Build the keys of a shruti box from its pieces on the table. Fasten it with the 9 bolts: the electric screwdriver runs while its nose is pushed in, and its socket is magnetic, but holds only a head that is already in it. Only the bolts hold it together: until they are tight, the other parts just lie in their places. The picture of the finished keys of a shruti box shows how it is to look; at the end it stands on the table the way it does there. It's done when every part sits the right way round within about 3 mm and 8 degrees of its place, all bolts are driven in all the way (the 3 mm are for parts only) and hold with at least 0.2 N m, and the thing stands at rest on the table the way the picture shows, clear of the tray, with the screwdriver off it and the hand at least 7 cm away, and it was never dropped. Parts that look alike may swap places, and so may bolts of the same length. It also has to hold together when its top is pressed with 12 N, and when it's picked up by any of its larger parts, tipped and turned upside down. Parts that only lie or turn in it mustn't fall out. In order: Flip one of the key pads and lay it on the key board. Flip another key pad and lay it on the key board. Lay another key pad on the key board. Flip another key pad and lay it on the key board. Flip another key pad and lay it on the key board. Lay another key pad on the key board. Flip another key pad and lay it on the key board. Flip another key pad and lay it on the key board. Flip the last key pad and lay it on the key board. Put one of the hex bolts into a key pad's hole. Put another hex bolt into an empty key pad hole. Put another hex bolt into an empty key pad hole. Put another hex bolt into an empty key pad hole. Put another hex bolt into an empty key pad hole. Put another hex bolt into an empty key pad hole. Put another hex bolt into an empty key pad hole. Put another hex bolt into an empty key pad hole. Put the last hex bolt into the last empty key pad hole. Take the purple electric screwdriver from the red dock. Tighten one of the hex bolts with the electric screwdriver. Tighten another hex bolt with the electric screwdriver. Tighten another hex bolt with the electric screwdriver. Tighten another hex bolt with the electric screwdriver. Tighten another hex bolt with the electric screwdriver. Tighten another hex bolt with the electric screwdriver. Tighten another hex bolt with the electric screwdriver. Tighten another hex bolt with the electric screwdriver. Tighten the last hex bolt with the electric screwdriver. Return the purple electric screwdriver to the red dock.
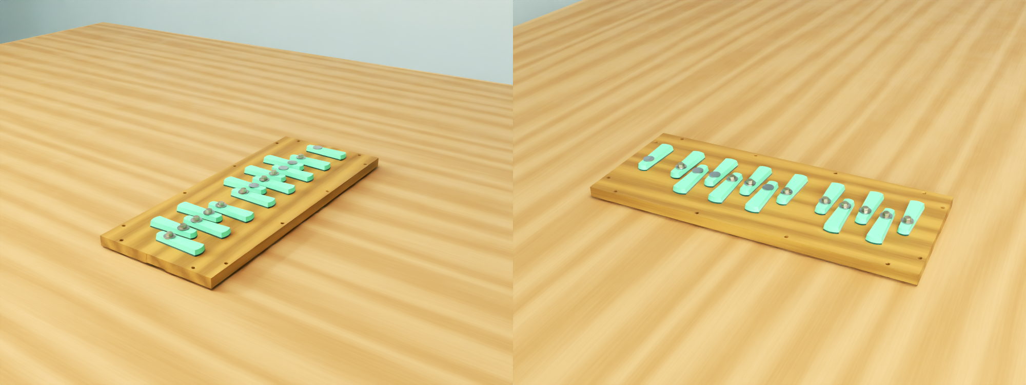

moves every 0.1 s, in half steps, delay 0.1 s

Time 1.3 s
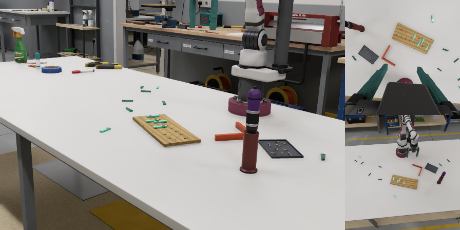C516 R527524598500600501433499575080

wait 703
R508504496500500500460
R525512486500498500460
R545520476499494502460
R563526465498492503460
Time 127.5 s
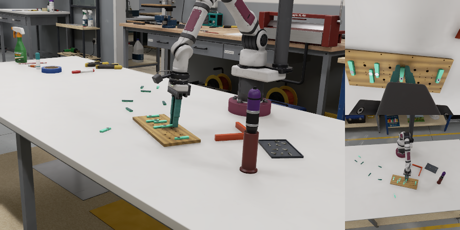C516 R506606595492600498539501408013

R500506500
hold
hold
R500500500
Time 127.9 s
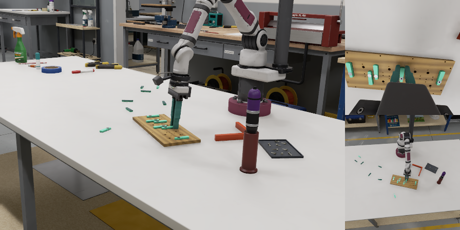C516 R506607596492600498539501408013

R500502500499500502514
R500502500500500500511
hold
hold
hold
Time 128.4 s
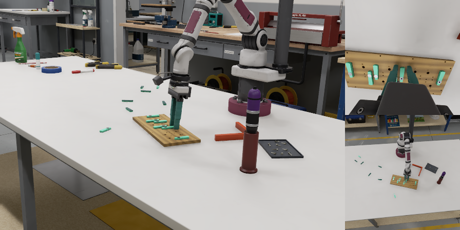C516 R506607596492600498539501408024

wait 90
R500498500
R502490501
R500478507500502500500
R498468516500506500500
R494466535498512499500
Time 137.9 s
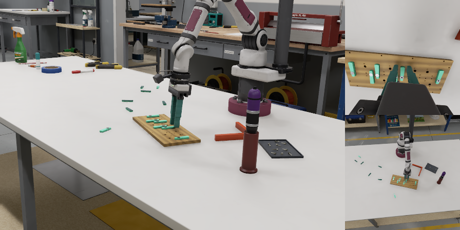C516 R507605596492600498539501408024

R492470564498520499500
R491476586501526498500
R491482596503530500500
R493488600503534500500
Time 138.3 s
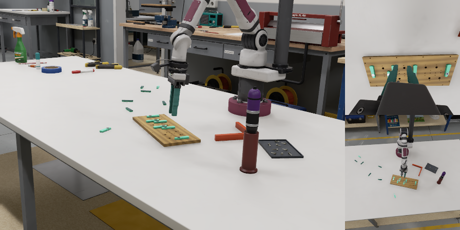C516 R505598609492600498526500403024

R494490602502534497500
R492492604502534497500
R491492603503534500500
R488492600503534500500
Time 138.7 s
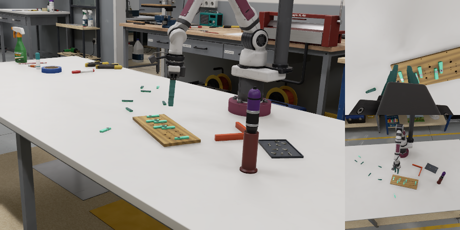C516 R503596628493600499504499400024

R488494596502532497500
R490496594502534497500
R492496598504534498500
R492496601503534500500
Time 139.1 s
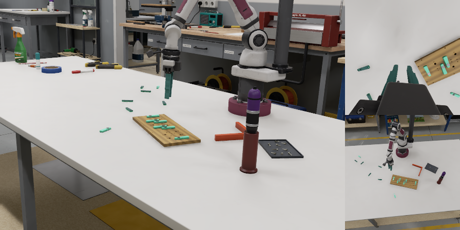C516 R500594650495600500479499402024

R488496603503534500500
R485494604504534498500
R485494604504532498500
R488496603503532500500
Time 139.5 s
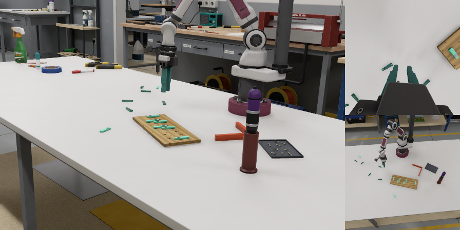C516 R498593672496600501454499411024

R487496605503534500500
R486498606503534500500
R488502606501534498500
R490506604501534498500
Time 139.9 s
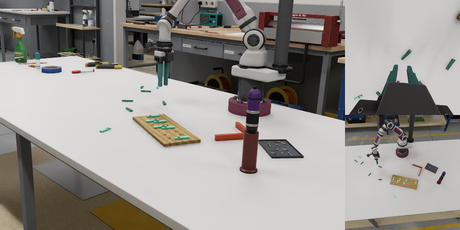C516 R494592697497600502431499427024

R486506602503534500500
R486506602503534500500
R492506601503534500500
R493508600503532500500
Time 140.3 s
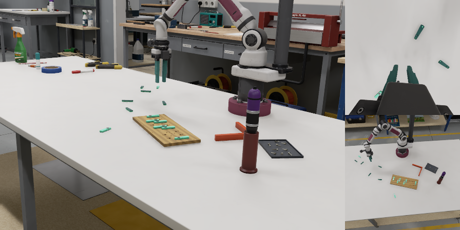C516 R491593719499600501415500447024

R491510603502532501500
R491510606500534500500
R491512606500534500500
R491516606502532501500
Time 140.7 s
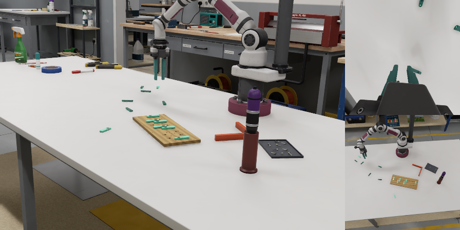C516 R489595742500600500405500470024

R491520606503532500500
R493526597503530500500
R494534582503526502500
R496540562503520502500
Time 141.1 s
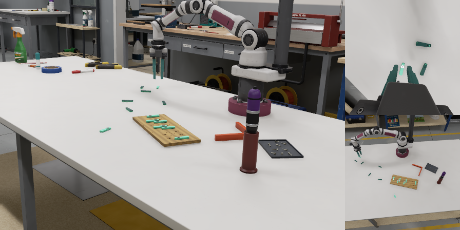C516 R488599763501600499400501494024

R498542536502512501500
R498534516
R497518508
hold
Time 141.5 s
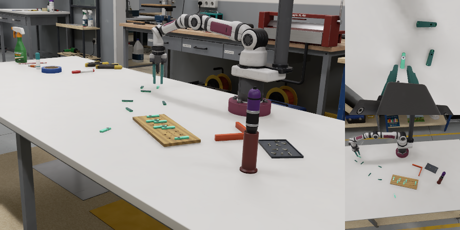C516 R487607772500600499400500504024

hold
hold
hold
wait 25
R501502498500502500500
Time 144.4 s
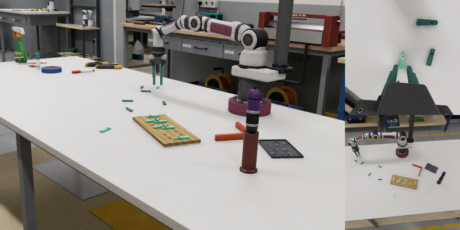C516 R487607772500600500400500504024

R501506496
R502510494
R501510496
R500508500
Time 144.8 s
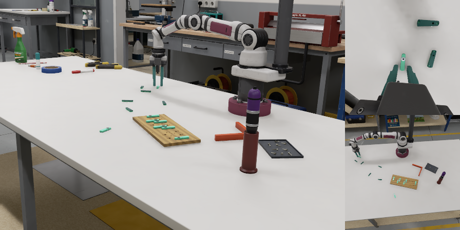C516 R487609771500600500400500505024

R501506498
R501504498500500500497
R500504500500500500508
R499502502500500500508
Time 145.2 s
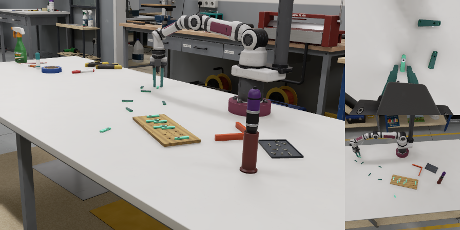C516 R487610771500600500400500505021

R500502500500500500508
hold
R500502500500500500497
hold
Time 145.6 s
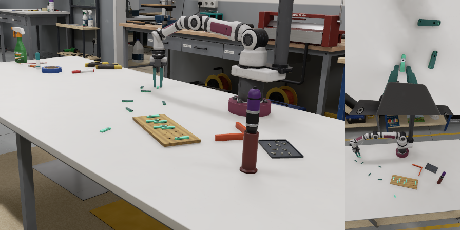C516 R487610771500600500400500505017

R500502500500500500497
hold
R500502500500500500497
hold
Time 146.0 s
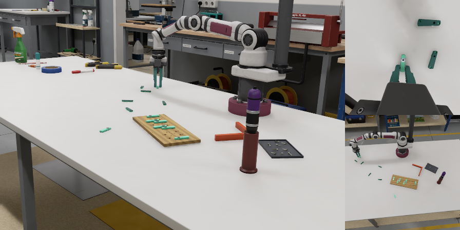C516 R487610771500600500400500505014

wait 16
R500496500500500500496
R500488500
R502476497500502500500
R502466491
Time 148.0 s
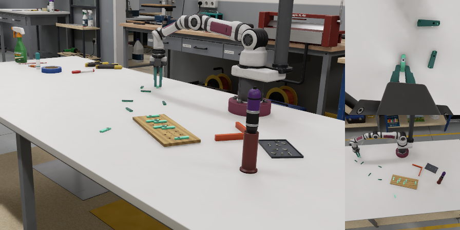C516 R487609771500600500400500505013

R499462474500506500500
R500458450500510500500
R501460428498514499500
R506468412497518498500
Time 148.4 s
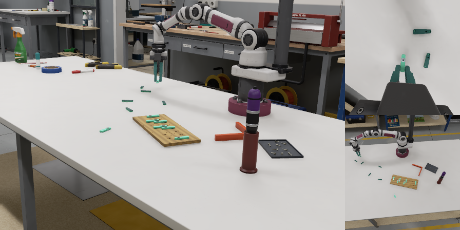C516 R487601765499600501400499509013

R506476402497520498500
R502482400498522499500
R502486397498522499500
R503486395497522498500
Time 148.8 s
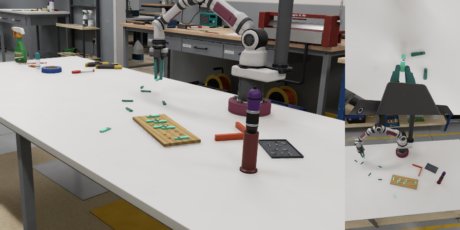C516 R488595745499600502403499524013

R503488395497522498500
R505488396498522499500
R505490399497522500500
R505494396496522499500
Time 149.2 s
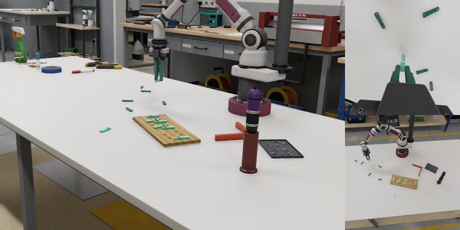C516 R489593723499600502408499540013

R503498395497522498500
R500500396498520499500
R499502397497520500500
R501502398496522499500
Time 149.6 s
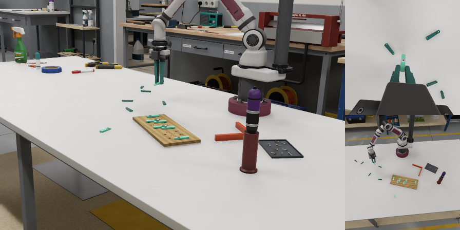C516 R491592700500600502416499554013

R502502400496522499500
R502500400497522500500
R502500400497522500500
R502502400497522500500
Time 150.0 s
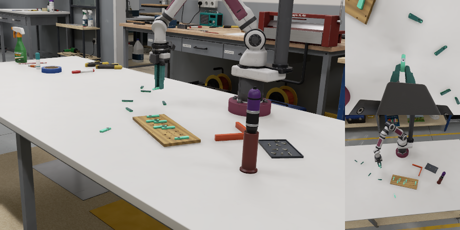C516 R491592678500600502426498567013

R502506400496522499500
R502508400496522499500
R502510400497522500500
R502514400497522500500
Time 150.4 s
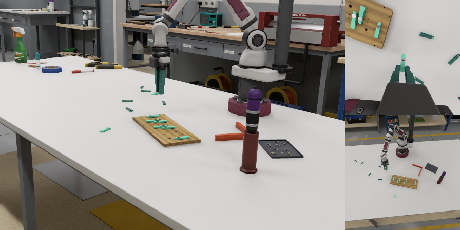C516 R493593657500600502438499579013

R502516400497520500500
R500518400496520499500
R499522404496520499500
R499528417497516500500
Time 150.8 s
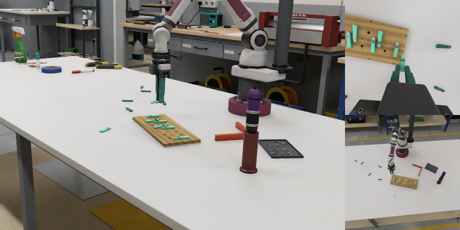C516 R493596635500600502452498587013

R501536436497512500500
R501538461497508500500
R500530480
R499516492
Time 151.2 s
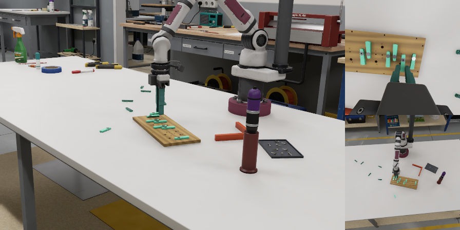C516 R494603621500600501460499592013

hold
hold
hold
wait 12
R503504500500502500500
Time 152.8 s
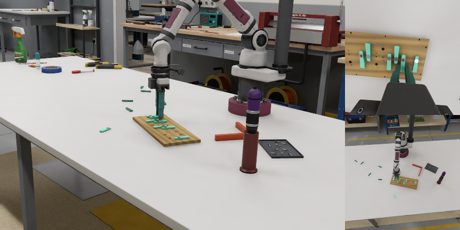C516 R494605620500600500460500592013

R504508498500504500500
R503508500
R503506500
hold
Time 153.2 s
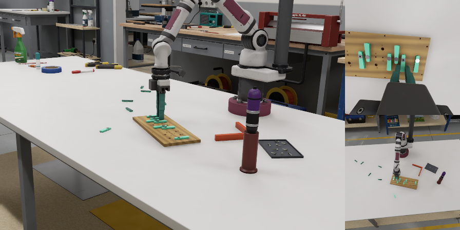C516 R494607620500600500462500593013

R500502500
hold
R500504500500502500515
R501504498500500500511
R501502498
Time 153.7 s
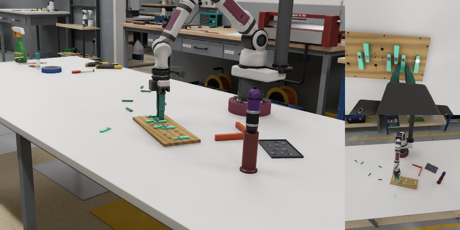C516 R494607620500600501463499593015

hold
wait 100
R498496499
R498486499500502500500
R501472506500506500500
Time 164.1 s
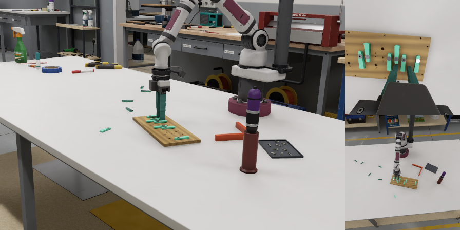C516 R494607620500600500462500592024

R502464514500512500500
R501462536500528503500
R503466560499548504500
R504476575499562504500
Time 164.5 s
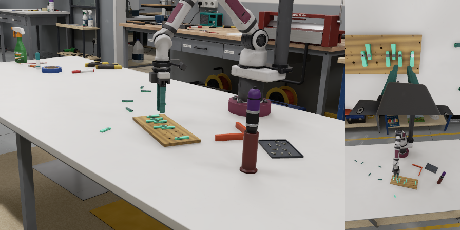C516 R495600624499600500473499596024

R505486581501566506500
R506490579502568507500
R506492579504568505500
R508494580506568505500
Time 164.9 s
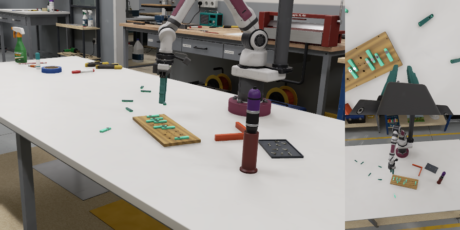C516 R495596641494600501521501598024

R508498583506568505500
R506504586506568505500
R503508587506568505500
R504510585508568503500
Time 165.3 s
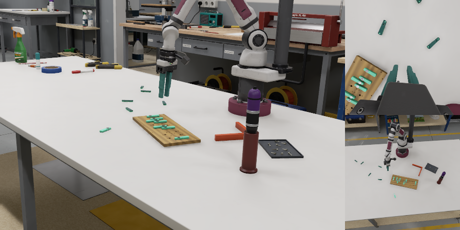C516 R496595659492599507567500574024

R506512586508566503500
R506524576509560502500
R506538562509550502500
R505542541506534502500
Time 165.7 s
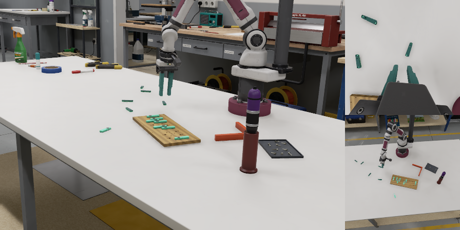C516 R497599677495599514594500534024

R500538520504516501500
R498524506
hold
R500500500
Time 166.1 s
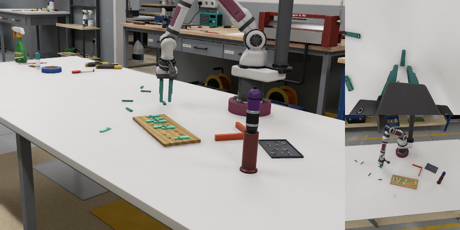C516 R497607682498599517598499519024

R500500500500500500500
hold
hold
hold
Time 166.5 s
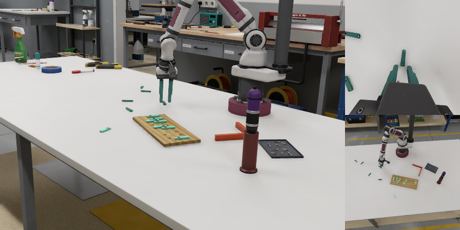C516 R497607682497598517598499519024

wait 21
R500504500
R500512500500502500500
R502514501
R502508501
R500504500
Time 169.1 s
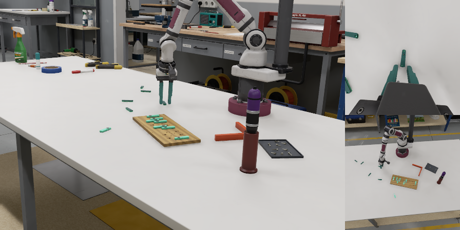C516 R498609682498598517598499518024

R498504499
R498504499
hold
hold
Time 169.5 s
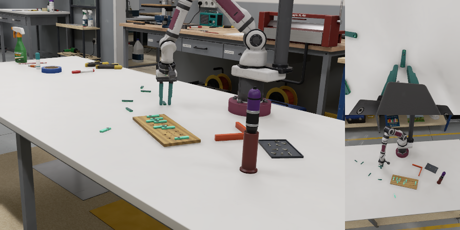C516 R497610682498598517598499518024

R502500501500500500497
R500502500500500500496
R500502500500500500508
R500502500500500500497
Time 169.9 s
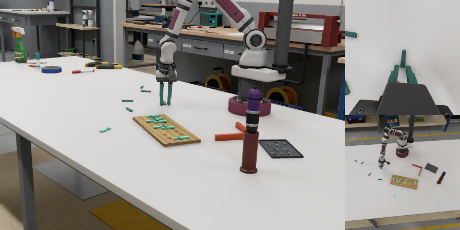C516 R497610682498598517598499518020

R500500500
hold
R500500500500500500497
hold
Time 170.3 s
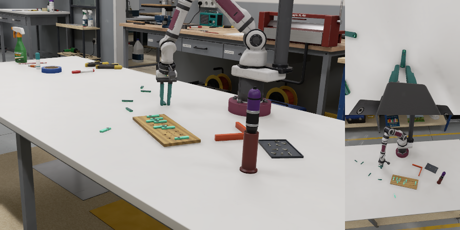C516 R497610682498598517598499518014

R500500500500500500497
hold
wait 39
R501498498
R502482497
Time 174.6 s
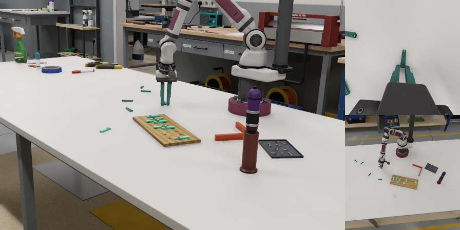C516 R497610682498598517598499518013

R505460494497496500500
R513444480488488499500
R523440465482480494500
R532452454476472492500
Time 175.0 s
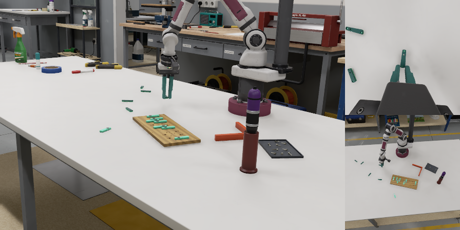C516 R499602680497599513598500522013

R538470446471468489500
R537480443470466487500
R537482440469466485500
R535482439470468483500
